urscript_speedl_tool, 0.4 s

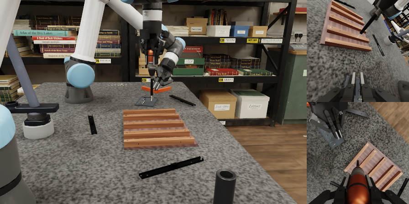R -5 126 996, 0 100 0, 73 0 -68, 34. L 19 274 1153, -42 67 -61, -86 -52 3, 8. Camera 379, 0 30 95, 100 -1 0

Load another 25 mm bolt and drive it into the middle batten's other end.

speedl(in_tool([-0.225, 0.049, 0.019, -0.01, 0.00, 0.85]), a=5) # right
rq_move(181) # right
speedl(in_tool([-0.089, 0.063, 0.012, 0.48, -0.52, -1.27]), a=5) # left
rq_move(228) # left
